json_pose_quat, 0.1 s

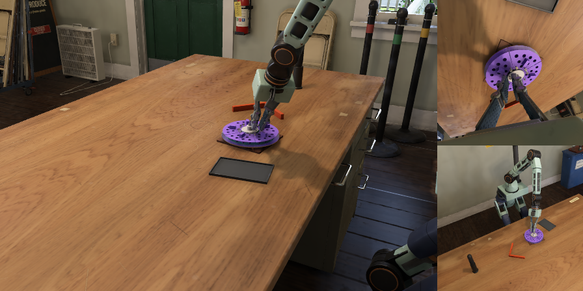R 557 -92 64, 36 -36 -86, 82 57 11, 11. Base. Camera 156 946 509, 41 -81 -42, -89 -46 1
{"arm": {"position": [0.557, -0.092, 0.064], "rotation": [0.254, 0.460, 0.848, -0.074], "gripper": 0.011}, "base": [0.000, 0.000, 0.000]}

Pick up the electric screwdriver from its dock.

{"arm": {"position": [0.557, -0.092, 0.077]}}
